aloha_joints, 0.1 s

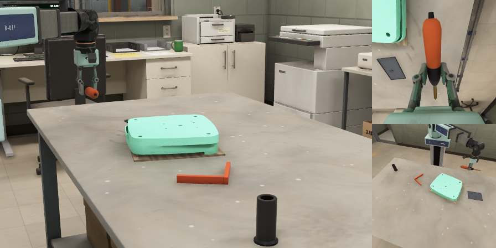R joints -49 89 101 101 1 -87 -41, 487 502 168, 1 5 -100, -100 1 -1, 29. Torso joints 675. Base. Camera 43 -1250 473, 40 88 -23, 91 -42 -1
[-0.851, 1.557, 0.101, 0.101, 0.011, -1.515, -0.709, 0.31, 0.675, 0.000, 0.000, 0.000]

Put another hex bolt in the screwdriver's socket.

[-0.851, 1.466, 0.100, 0.100, 0.034, -1.412, -0.709, 0.00, 0.675, 0.000, 0.000, 0.000]
